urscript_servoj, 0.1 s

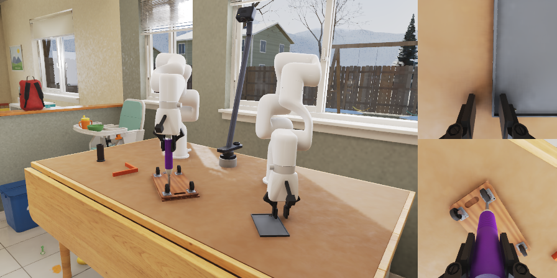R joints 46 26 -6 85 2 68 15, 513 69 218, 3 1 -100, 43 -90 1, 31. L joints -64 7 33 149 -9 25 21, 385 512 28, 0 0 -100, 68 -73 0, 30. Camera 1305 929 500, -76 -62 -21, -64 77 2
servoj([0.8111, 0.4501, -0.1082, 1.4774, 0.0362, 1.1937, 0.2608]) # right
rq_move(166) # right
servoj([-1.1120, 0.1258, 0.5777, 2.6034, -0.1645, 0.4402, 0.3620]) # left
rq_move(169) # left

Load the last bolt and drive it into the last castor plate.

servoj([0.8110, 0.4522, -0.1076, 1.4951, 0.0373, 1.1776, 0.2600]) # right
rq_move(255) # right
servoj([-1.1028, 0.1277, 0.5796, 2.6013, -0.1682, 0.4412, 0.3754]) # left
